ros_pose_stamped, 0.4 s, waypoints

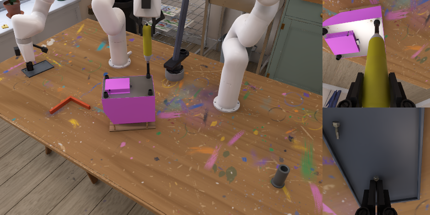R 393 -687 29, 9 -4 -99, 43 90 0, 2. L 294 40 408, 25 13 -96, -50 87 -1, 33. Camera 1132 648 928, -63 -41 -66, -55 84 1
right_pose: {position: {x: 0.3934, y: -0.6870, z: 0.0291}, orientation: {x: 0.218, y: 0.975, z: -0.011, w: 0.050}}
right_gripper: {position: 0.0017}
left_pose: {position: {x: 0.2940, y: 0.0397, z: 0.4082}, orientation: {x: -0.256, y: 0.956, z: 0.032, w: 0.138}}
left_gripper: {position: 0.0332}

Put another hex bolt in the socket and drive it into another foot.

right_pose: {position: {x: 0.3931, y: -0.6840, z: 0.0492}, orientation: {x: 0.191, y: 0.980, z: -0.006, w: 0.048}}
right_gripper: {position: 0.0000}
left_pose: {position: {x: 0.2930, y: 0.0403, z: 0.4028}, orientation: {x: -0.256, y: 0.956, z: 0.032, w: 0.138}}
left_gripper: {position: 0.0000}
